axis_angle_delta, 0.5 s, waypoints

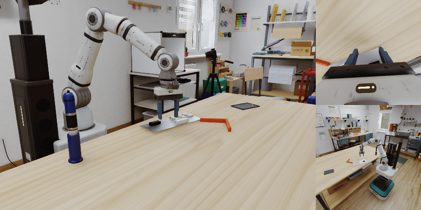R 177 -491 844, 0 0 -100, -86 51 0, 62. Base. Camera -614 -1079 1147, 75 61 -25, 63 -78 0

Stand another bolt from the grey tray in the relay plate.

position: 0.0 0.0 -0.1; rotation: 0.59 0.25 0.77 0.6
base: 2.0 0.0 0.0
